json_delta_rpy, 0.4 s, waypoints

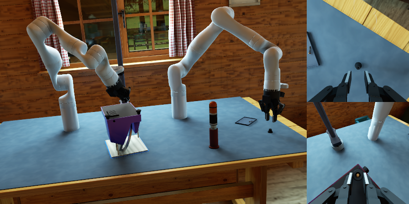R 333 4 233, -58 33 -75, 50 87 1, 23. L 444 721 83, 0 0 -100, 87 50 0, 30. Camera 1786 22 599, -96 8 -27, 11 99 -8

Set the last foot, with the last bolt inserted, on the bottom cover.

{"right": {"grip": 0.00}, "left": {"position": {"x": 0.5, "y": 1.8, "z": -42.1}, "rotation": {"roll": -0.1, "pitch": 0.1, "yaw": 0.0}, "grip": 0.33}}
